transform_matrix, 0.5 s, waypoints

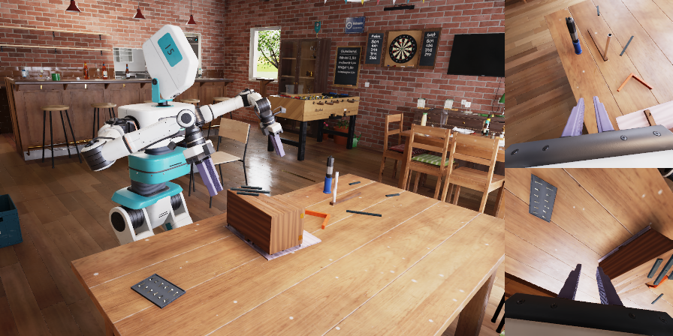R 556 -246 1031, 41 10 -91, -23 97 0, 36. L 496 355 1029, 23 35 -91, 84 -54 0, 22. Base. Camera 1232 -1136 1457, -49 82 -30, 85 52 4
right matrix: -0.882 -0.232 0.411 0.556 -0.211 0.973 0.095 -0.246 -0.422 -0.003 -0.907 1.031; gripper: 0.036
left matrix: 0.486 0.843 0.228 0.496 0.765 -0.537 0.355 0.355 0.422 0.002 -0.907 1.029; gripper: 0.022
base: 0.000 0.000 0.000

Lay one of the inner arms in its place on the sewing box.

right matrix: -0.873 -0.267 0.408 0.565 -0.242 0.964 0.113 -0.225 -0.423 0.000 -0.906 1.030
left matrix: 0.460 0.862 0.214 0.482 0.780 -0.507 0.366 0.373 0.424 -0.001 -0.906 1.030
base: 0.000 0.000 0.279
